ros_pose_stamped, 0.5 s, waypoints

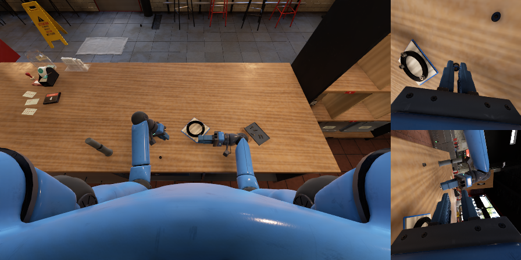R 411 -27 138, 0 100 0, 0 0 100, 25. L 452 179 74, 0 -38 -93, 0 93 -38, 14. Base. Head 0 62. Camera 94 0 846, 47 0 -88, 0 -100 0
right_pose: {position: {x: 0.4105, y: -0.0269, z: 0.1385}, orientation: {x: 0.000, y: 0.707, z: 0.707, w: 0.002}}
right_gripper: {position: 0.0250}
left_pose: {position: {x: 0.4525, y: 0.1786, z: 0.0743}, orientation: {x: -0.001, y: 0.981, z: -0.192, w: 0.001}}
left_gripper: {position: 0.0135}
base: {forward: 0.0000, left: 0.0000, turn_left: 0.000}
head: {pan: 0.001, tilt: 1.083}

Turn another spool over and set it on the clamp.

right_pose: {position: {x: 0.4109, y: -0.0271, z: 0.1377}, orientation: {x: 0.000, y: 0.709, z: 0.705, w: 0.002}}
right_gripper: {position: 0.0251}
left_pose: {position: {x: 0.4322, y: 0.1159, z: 0.1077}, orientation: {x: 0.000, y: 0.886, z: -0.464, w: 0.002}}
left_gripper: {position: 0.0093}
base: {forward: -0.0001, left: -0.0002, turn_left: 0.000}
head: {pan: 0.010, tilt: 1.097}
